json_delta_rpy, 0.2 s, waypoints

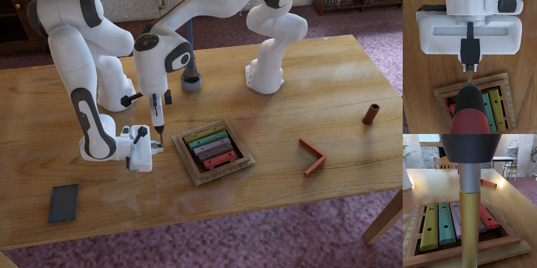R 454 -186 109, 1 99 -15, 100 -1 0, 2. L 454 -177 301, 0 0 -100, -100 0 0, 35. Camera 1261 -161 1137, -63 11 -77, 16 99 0

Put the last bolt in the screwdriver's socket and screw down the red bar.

{"right": {"position": {"x": -0.1, "y": -0.2, "z": 0.5}, "grip": 0.00}, "left": {"position": {"x": 0.0, "y": 0.1, "z": -0.3}, "grip": 0.32}}
